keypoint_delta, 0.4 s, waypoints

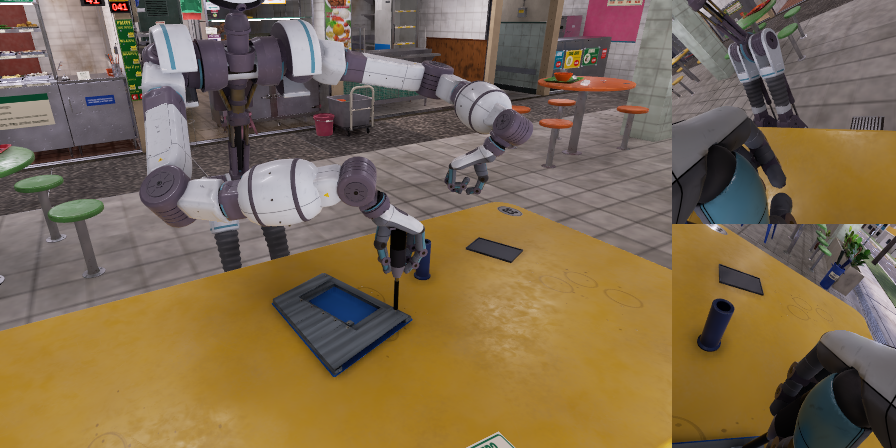R 135 549 960, -3 100 -3, 97 4 26, 23, tips 20 30 153, 33 71 154, 10 75 154. L 385 526 1346, 0 100 0, 94 0 -33, 0, tips 24 -44 133, 27 -73 135, 9 -54 92. Base. Camera 1458, -1 42 91, 100 3 0

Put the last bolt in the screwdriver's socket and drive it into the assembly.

R500513500513501505484500497t503533489i498488495m498481491 L500500500t500500500i501500500m500499499 B500500500
